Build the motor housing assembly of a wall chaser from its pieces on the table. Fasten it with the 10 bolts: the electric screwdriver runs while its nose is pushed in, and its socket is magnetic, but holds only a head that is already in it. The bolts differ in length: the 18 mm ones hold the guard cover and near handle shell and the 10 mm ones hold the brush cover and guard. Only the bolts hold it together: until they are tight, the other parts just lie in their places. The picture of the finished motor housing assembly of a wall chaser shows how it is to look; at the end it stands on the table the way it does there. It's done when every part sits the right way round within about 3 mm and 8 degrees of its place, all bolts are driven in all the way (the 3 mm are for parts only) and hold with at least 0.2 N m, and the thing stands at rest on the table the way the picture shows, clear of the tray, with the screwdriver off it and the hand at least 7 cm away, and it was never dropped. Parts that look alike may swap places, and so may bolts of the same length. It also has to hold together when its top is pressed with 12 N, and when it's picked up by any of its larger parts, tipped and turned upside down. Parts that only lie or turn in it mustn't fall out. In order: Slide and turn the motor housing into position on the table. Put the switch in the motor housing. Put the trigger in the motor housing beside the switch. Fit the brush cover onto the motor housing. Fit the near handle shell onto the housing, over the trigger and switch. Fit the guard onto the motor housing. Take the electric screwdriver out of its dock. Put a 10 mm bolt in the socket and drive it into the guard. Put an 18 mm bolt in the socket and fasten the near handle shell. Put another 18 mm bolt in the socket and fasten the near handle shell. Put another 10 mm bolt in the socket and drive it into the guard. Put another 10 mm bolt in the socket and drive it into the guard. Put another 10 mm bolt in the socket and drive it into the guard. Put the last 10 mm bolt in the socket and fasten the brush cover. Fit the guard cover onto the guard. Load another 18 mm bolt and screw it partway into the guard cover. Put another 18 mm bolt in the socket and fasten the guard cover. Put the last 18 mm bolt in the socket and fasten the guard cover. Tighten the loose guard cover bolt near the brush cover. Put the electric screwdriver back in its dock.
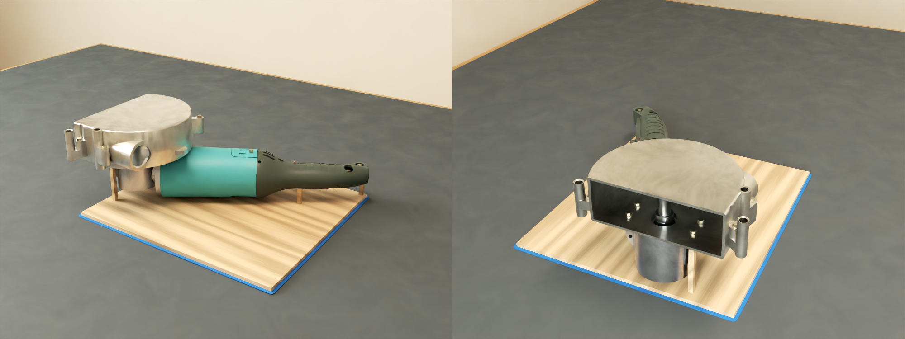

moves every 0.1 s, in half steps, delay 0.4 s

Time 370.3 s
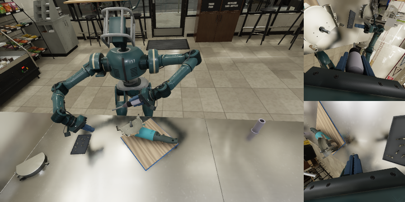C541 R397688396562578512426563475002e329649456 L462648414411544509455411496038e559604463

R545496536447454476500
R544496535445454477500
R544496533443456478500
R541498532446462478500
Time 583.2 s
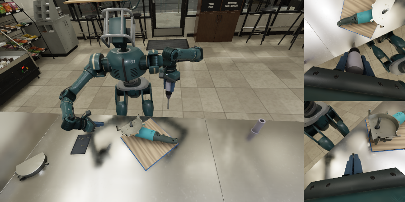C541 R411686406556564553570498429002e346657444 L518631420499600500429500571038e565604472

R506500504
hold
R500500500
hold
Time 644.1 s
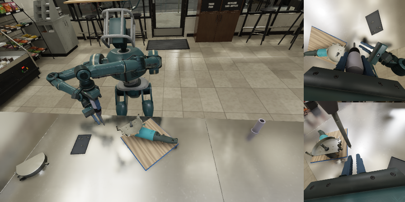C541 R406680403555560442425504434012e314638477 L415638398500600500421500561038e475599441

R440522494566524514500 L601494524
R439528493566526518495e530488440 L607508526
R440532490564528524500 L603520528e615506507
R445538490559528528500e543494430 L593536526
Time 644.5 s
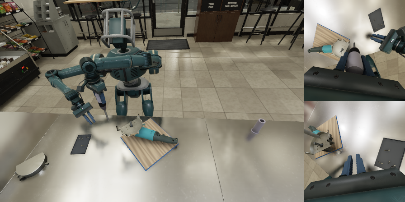C541 R393682404548580464418526449013e314634477 L426630401500600499421500561038e487593441

R448542491556528531500 L582548522e590532514
R453542489552528536500e557496428 L566550518
R459552492547526536500 L547558516e552532507
R468552493536520530500e554510445 L527552510
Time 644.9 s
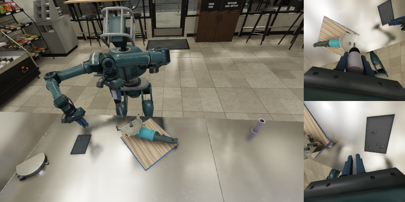C541 R380686403533594499408532479010e320632465 L447631406499600499421500561038e513590441

R475558498525514521500 L514552507
R484550494513508514500 L505536502
R491550500 L501526502
R496538500501500502500 L498514501
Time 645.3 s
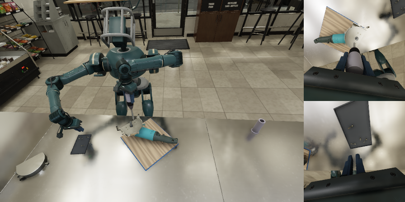C541 R371695400514594531401512508010e331634450 L461642410499600499421500561038e529596443

R498528501 L499506503
R501516497
R502510499 L500498500
R500504500
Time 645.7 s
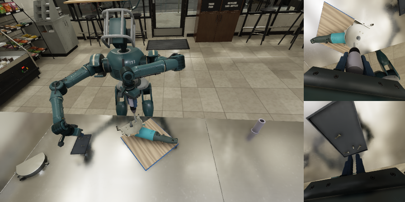C541 R367706400507590542401500515010e338638444 L463651411500600500421500561038e531600443

hold
hold
hold
hold
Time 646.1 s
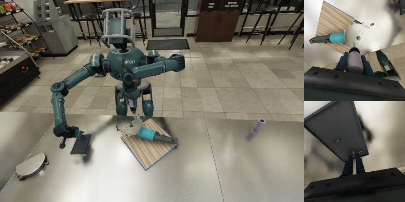C541 R367711400506590542401500515010e339640444 L463652411500600500421500561038e531601442

hold
hold
hold
hold
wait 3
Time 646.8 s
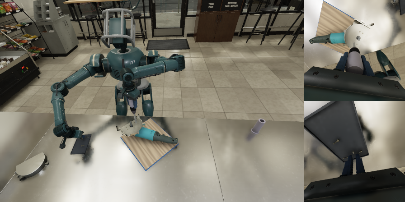C541 R367711400506590542401500515010e339640444 L463652411500600500421500561038e531601442

hold
hold
hold
hold
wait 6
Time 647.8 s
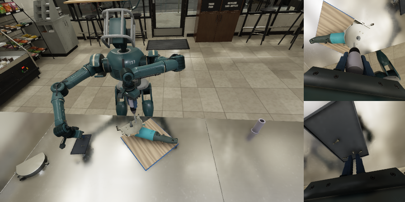C541 R367711400506590542401500515010e339640444 L463652411500600500421500561038e531601442

hold
hold
hold
hold
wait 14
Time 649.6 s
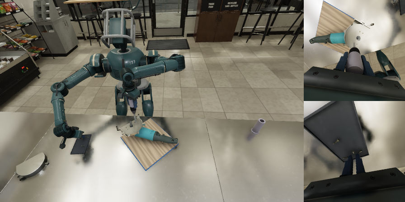C541 R367711400506590542401500515010e339640444 L463652411500600500421500561038e531601442

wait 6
L500498500
R500504500 L502500499
R500508500 L502502499
R500510500
R498510501 L501502502
hold
R500504500 L500502500
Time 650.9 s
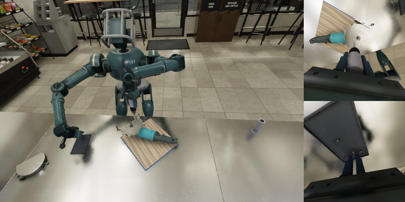C541 R367711400506590542401500515010e339640444 L463652411500600500421500561038e531601442

L500502500
R500502500500500500497
hold
R498500501500500500497
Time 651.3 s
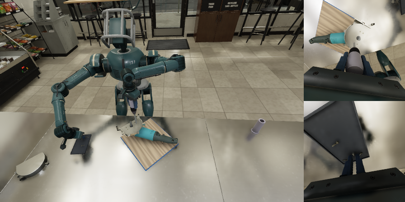C541 R367713400506590542401500515010e339641444 L463653411500600500421500561038e532601442

hold
hold
hold
R500500500500500500497
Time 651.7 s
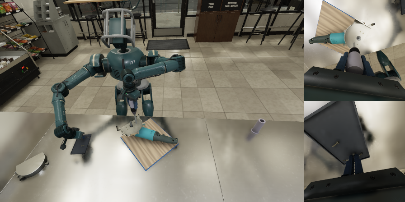C541 R367713400507591542401500515004e339641444 L463654411500600500421500561038e532602442

hold
hold
R500500500500500500504e500518504 Le502536486
hold
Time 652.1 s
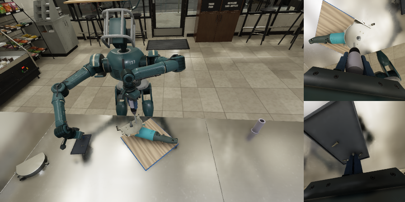C541 R366713400506590542401500515002e339641444 L463654411500600500421500561038e532602442

L500500500
R500500500
hold
hold
hold
